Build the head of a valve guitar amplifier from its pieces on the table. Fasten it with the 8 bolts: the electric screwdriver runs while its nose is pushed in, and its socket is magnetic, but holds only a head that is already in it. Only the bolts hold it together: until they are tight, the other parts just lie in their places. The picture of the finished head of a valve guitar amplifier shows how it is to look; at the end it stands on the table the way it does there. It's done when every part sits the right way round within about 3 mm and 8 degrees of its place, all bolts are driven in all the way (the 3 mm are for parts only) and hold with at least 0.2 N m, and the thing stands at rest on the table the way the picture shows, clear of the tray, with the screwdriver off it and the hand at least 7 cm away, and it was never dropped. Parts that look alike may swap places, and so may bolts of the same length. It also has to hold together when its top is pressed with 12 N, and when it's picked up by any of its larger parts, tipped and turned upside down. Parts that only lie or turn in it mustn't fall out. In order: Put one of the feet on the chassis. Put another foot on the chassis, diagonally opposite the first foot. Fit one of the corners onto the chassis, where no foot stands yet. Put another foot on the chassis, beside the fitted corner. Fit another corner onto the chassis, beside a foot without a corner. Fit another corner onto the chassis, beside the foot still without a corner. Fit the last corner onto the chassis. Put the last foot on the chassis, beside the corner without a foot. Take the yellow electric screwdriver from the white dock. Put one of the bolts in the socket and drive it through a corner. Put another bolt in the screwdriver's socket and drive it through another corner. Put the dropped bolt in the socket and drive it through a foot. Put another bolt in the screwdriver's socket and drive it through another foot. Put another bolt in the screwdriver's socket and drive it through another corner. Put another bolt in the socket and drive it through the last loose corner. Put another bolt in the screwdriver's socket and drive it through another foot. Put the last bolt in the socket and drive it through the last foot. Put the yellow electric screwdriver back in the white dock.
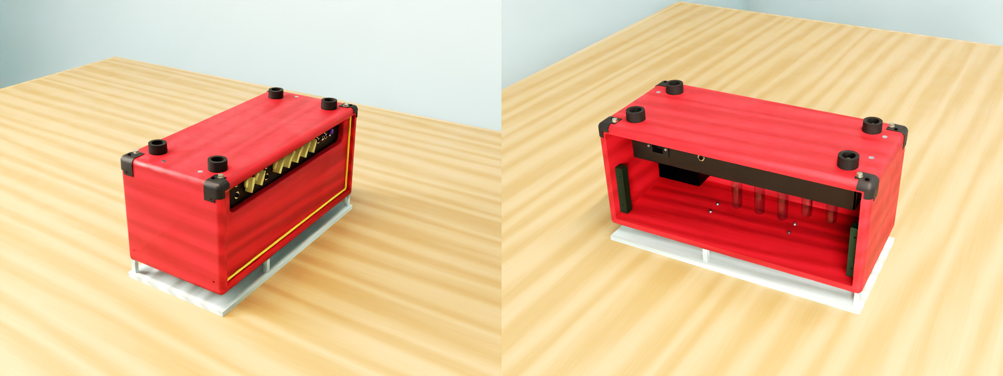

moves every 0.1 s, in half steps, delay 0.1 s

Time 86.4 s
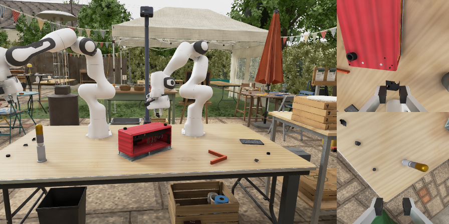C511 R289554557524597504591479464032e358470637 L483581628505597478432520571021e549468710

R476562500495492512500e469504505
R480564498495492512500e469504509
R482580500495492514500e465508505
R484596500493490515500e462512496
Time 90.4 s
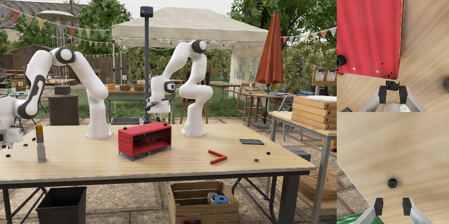C511 R275617557499600499598500481032e327488627 L484588627505598481430517570021e544466702

L501508494500500502500
L501506494
L500504496
L502504496
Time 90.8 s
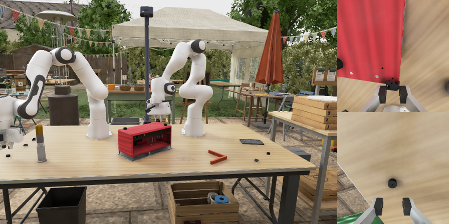C511 R275617557499600499598500481032e327488627 L484590626504598481430516570021e542466699

hold
L502502496
hold
hold
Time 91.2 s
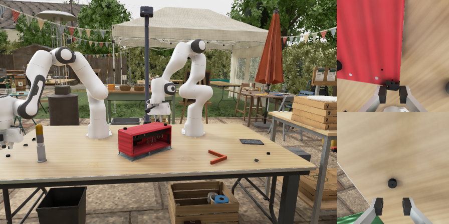C511 R275617557499600499598500481032e327488627 L483591625504598482430516570021e542465698

hold
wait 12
L502500498500498498508
hold
hold
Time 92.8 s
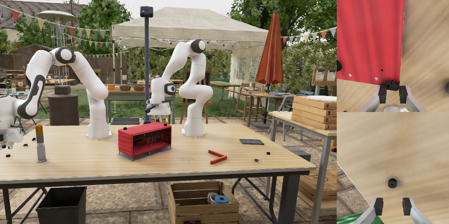C511 R275617557499600499598500481032e327488627 L483591625504598482430516570021e542465698

L502500498498500500500
hold
L500500500
hold
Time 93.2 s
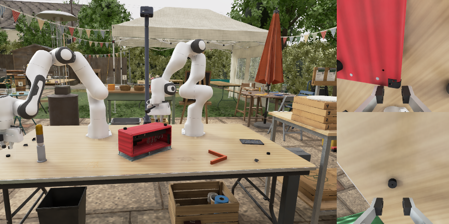C511 R275617557499600499598500481032e327488627 L484591625504598481430516570029e541465698

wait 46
R500504500500506500500
R500508500500512500500
R500514500500522500500
R498516500500534500500
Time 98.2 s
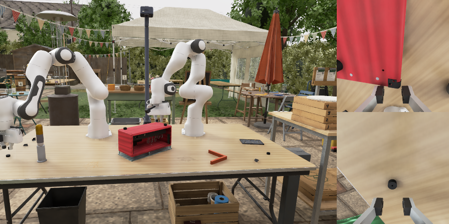C511 R275619557499600499597500474032e326488626 L484591625504598481430516570029e541465698

R498520500500540500500
R498520500500544500500
R500524500500536500500
R502528500500522500500
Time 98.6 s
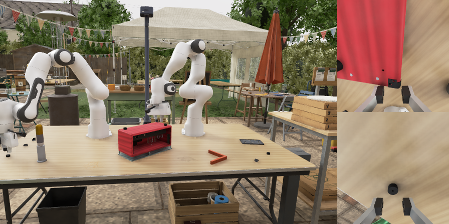C511 R274623557500600500584500446032e326491623 L484591625504598481430516570029e541465698

R502528502500510500500
R500518500
R498508500
R500506500
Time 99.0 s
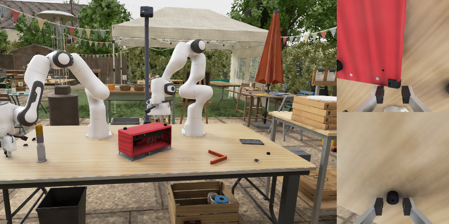C511 R275628557500600500580500440032e325494621 L484591625504598481430516570029e541465698

hold
R500500500500500500497
hold
hold
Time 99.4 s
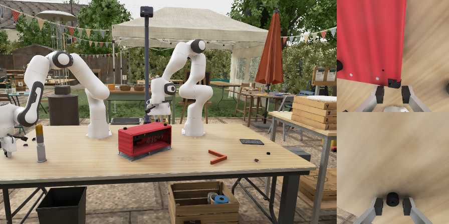C511 R275628557500600500580500441029e325494620 L484591625504598481430516570029e541465698

R500500500500498500497
hold
R500500500500500500497
hold
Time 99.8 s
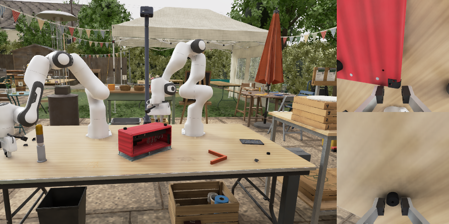C511 R275628557500600500581500441023e325494620 L484591625504598481430516570029e541465698

R500500500500500500497
hold
R500502500500500500497
hold
R500500500500500500497
hold
R500500500500500500497
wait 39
R500498500
R500486500
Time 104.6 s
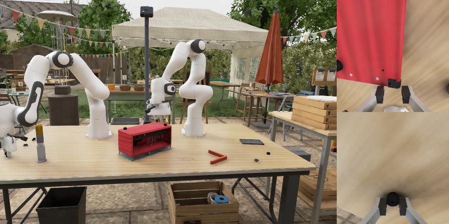C511 R275628557500600500581500441020e325494620 L484591625504598481430516570029e541465698

R500470502
R502450500
R506434501500502498500
R510414499500504496500
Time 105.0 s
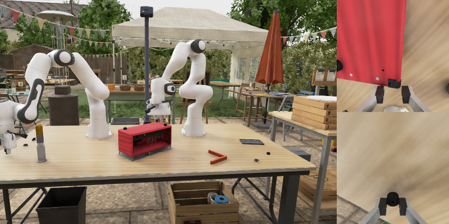C511 R275622557500600500581500441020e327490623 L484591625504598481430516570029e541465698

R514404501503506492500
R518398504503506488500
R516394506503508486500
R514394503504512484500
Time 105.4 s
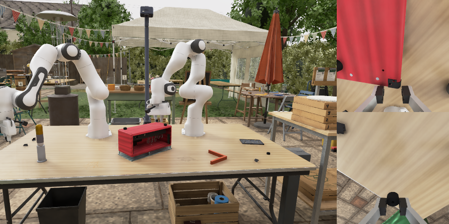C511 R278603558504600500578497438020e335480631 L484591625504598481430516570029e541465698

R514396501504514482500
R516394500506516478500
R522392498508518477500
R532400499508518475500
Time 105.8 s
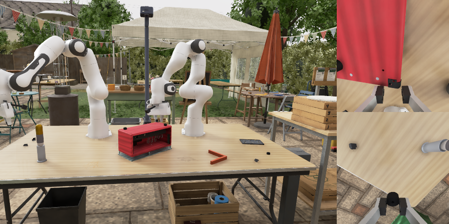C511 R281580558516599501571489430020e343474637 L484591625504598481430516570029e541465698

R545410496509518473500
R565420492511518473500
R584432488512516475500
R596454483512516475500
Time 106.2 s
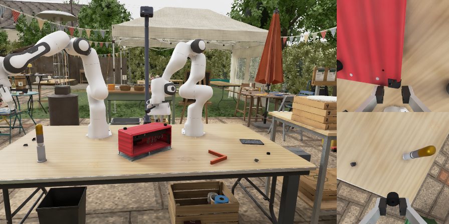C511 R291560558534594504558482420020e348471640 L484591625504598481430516570029e541465698

R600476479513516473500
R604490480515516473500
R604494480514516475500
R603496476514516475500
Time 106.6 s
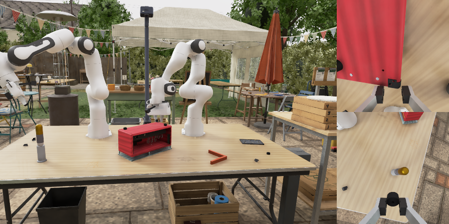C511 R312554554551586507544481412020e353469641 L484591625504598481430516570029e541465698

R603498474514514475500
R609496474514514475500
R611494478516514475500 L500498500
R610492484516514475500 L500486500
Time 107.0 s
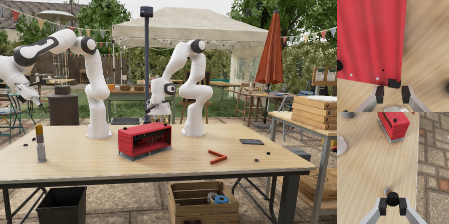C511 R334553549565575509531485406020e356469640 L484591625504598481430516570029e541465698

R605496492516512475500 L498472496500498502503
R604496504518512476500 L495458487499492512500
R605500516518512476500 L492452481498486522500
R606498524518510476500 L488456475499478536500
